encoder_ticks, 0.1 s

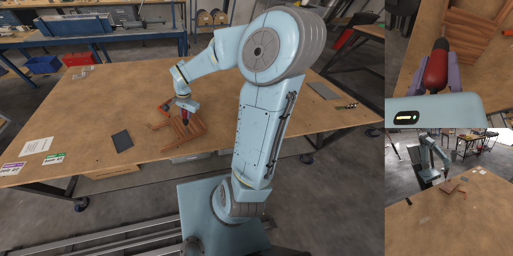R joints 12 17 34 114 -23 63 54, 447 131 225, -6 6 -100, 71 70 0, 30. Torso joints 455. Base. Camera 13 170 675, 60 -12 -79, -20 -98 0
2179,2243,2437,3347,1783,2761,2659,30,455,0,0,2048

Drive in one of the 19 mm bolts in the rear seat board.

2179,2245,2437,3350,1785,2754,2661,0,455,0,0,2048
